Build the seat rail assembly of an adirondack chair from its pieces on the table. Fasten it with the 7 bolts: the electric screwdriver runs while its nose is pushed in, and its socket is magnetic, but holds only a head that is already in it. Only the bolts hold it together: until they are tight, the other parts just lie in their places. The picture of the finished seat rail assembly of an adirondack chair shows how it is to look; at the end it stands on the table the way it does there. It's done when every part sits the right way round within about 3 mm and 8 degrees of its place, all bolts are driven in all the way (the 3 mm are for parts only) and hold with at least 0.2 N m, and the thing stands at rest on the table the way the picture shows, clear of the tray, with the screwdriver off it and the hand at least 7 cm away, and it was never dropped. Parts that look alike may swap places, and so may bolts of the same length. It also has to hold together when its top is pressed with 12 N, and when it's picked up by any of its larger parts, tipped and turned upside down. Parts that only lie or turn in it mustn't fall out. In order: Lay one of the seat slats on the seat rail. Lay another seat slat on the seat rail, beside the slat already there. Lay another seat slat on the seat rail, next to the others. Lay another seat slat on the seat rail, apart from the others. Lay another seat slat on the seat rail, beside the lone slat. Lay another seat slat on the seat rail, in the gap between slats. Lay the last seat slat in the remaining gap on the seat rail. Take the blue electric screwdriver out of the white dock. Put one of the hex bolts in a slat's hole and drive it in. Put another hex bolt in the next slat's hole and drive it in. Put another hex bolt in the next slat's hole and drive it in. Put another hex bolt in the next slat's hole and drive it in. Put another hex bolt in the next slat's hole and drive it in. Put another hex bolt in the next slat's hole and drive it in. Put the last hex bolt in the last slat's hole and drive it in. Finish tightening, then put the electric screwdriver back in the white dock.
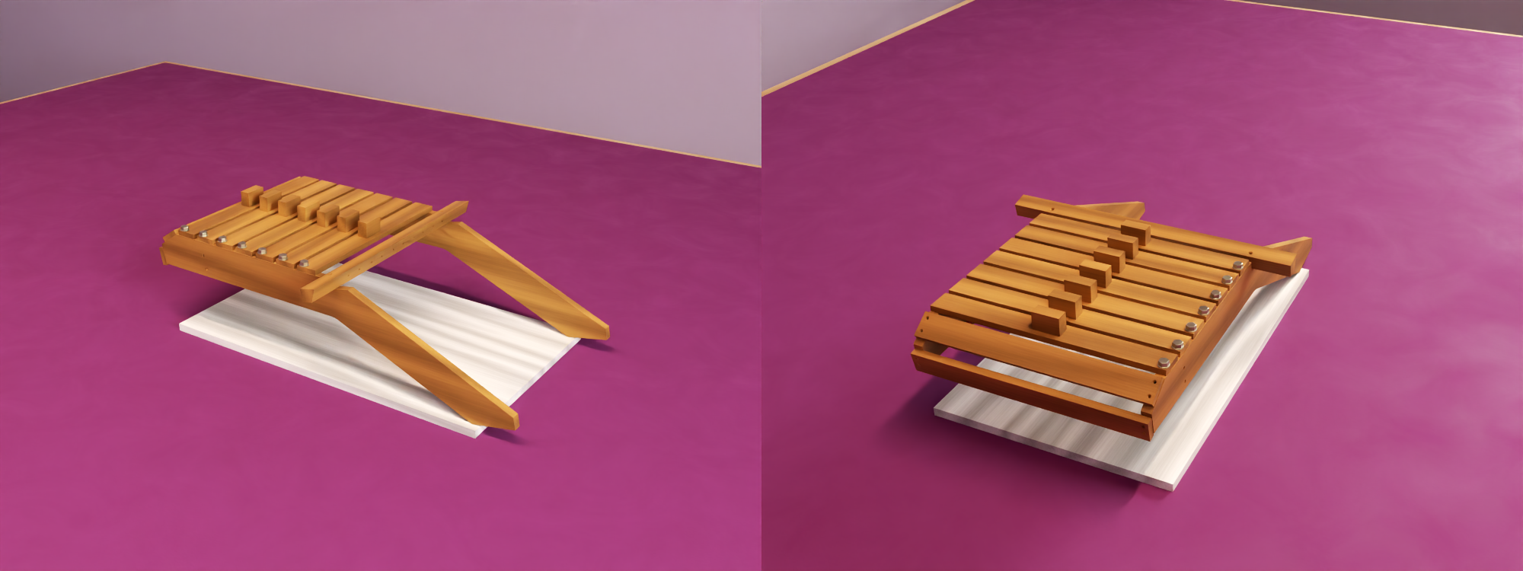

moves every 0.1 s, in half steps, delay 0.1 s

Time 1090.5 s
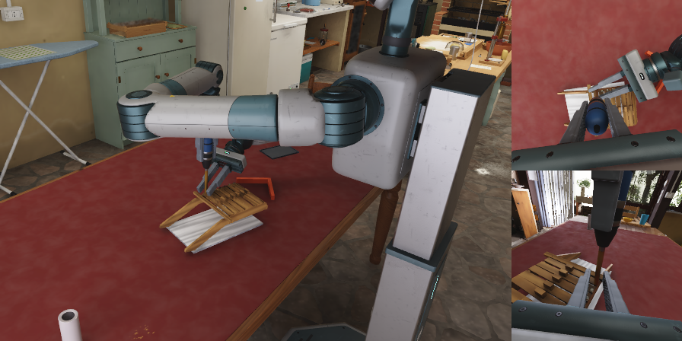C528 R468685563456540420412501548027e577646644 L470657567499600501576500565036e442593487

L501506498
hold
hold
hold
hold
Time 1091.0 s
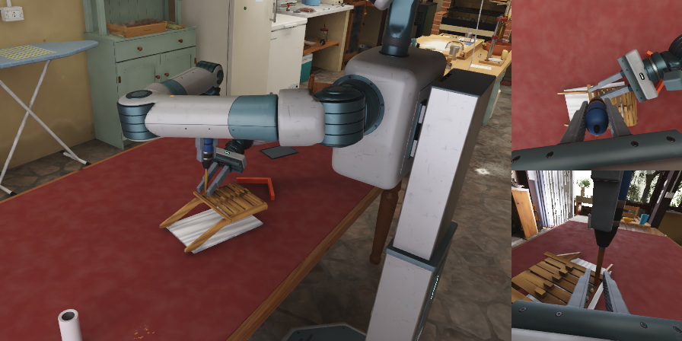C528 R468685563456540420412501548027e577646644 L470657567499600501576500565036e442593487

hold
hold
hold
hold
hold
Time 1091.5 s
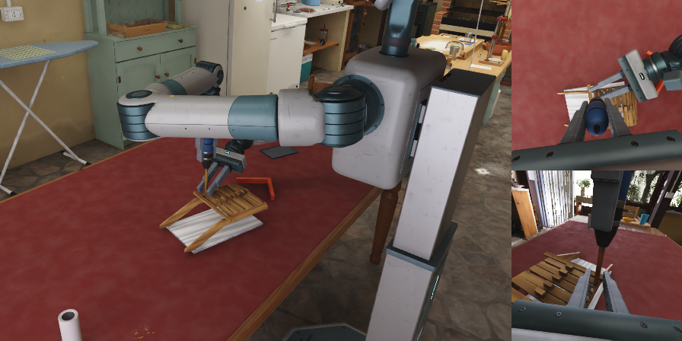C528 R468685563456540420412501548027e577646644 L470657567499600501576500565036e442593487

hold
hold
hold
hold
hold
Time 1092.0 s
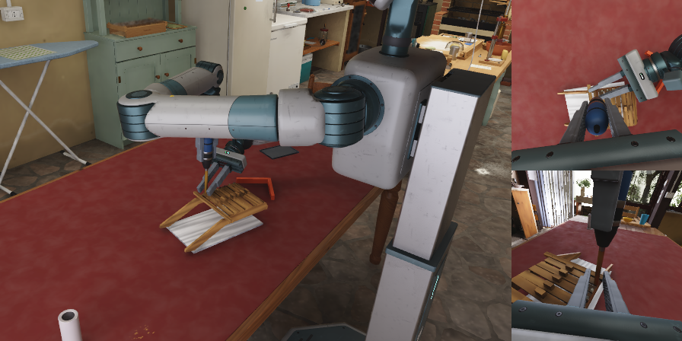C528 R468685563456540420412501548027e577646644 L470657567499600501576500565036e442593487

hold
hold
hold
hold
hold
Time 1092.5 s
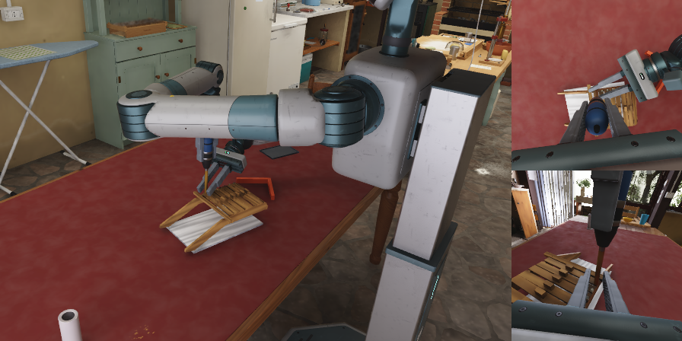C528 R468685563456540420412501548027e577646644 L470657567499600501576500565036e442593487

hold
hold
hold
hold
hold
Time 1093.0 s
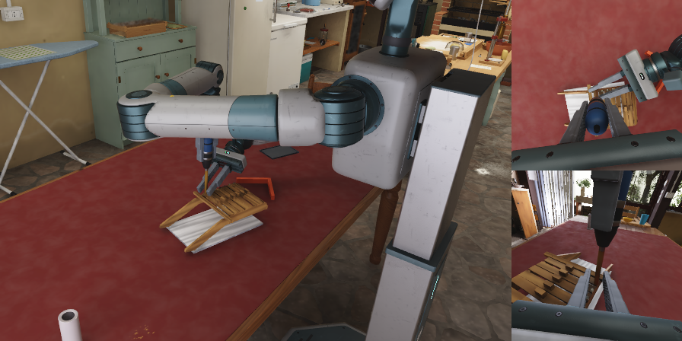C528 R468685563456540420412501548027e577646644 L470657567499600501576500565036e442593487

hold
hold
hold
hold
hold
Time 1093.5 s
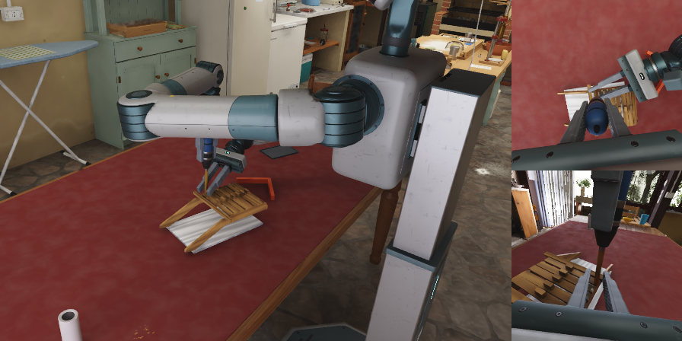C528 R468685563456540420412501548027e577646644 L470657567499600501576500565036e442593487

hold
hold
hold
hold
hold
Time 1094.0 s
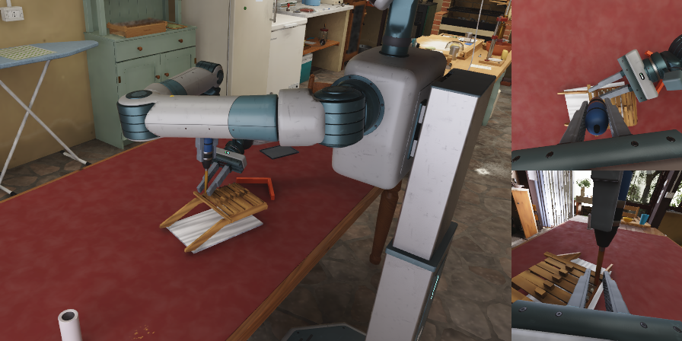C528 R468685563456540420412501548027e577646644 L470657567499600501576500565036e442593487

hold
hold
hold
hold
hold
